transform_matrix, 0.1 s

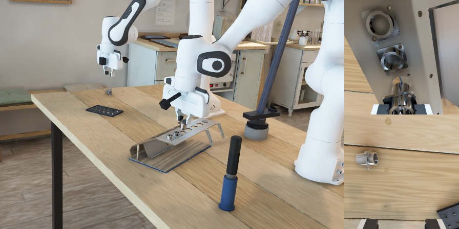R 365 -713 134, 2 4 -100, -9 100 3, 46. L 451 75 157, 0 -1 -100, 14 -99 1, 24. Camera 1229 1119 595, -54 -78 -31, -83 55 8
right matrix: -0.996 -0.091 0.016 0.365 -0.091 0.995 0.036 -0.713 -0.019 0.034 -0.999 0.134; gripper: 0.046
left matrix: 0.990 0.138 -0.002 0.451 0.138 -0.990 -0.007 0.075 -0.003 0.006 -1.000 0.157; gripper: 0.024

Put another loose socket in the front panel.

right matrix: -1.000 -0.021 0.006 0.343 -0.021 1.000 0.003 -0.755 -0.006 0.003 -1.000 0.127
left matrix: 0.990 0.140 -0.001 0.451 0.140 -0.990 -0.007 0.076 -0.001 0.007 -1.000 0.157; gripper: 0.000
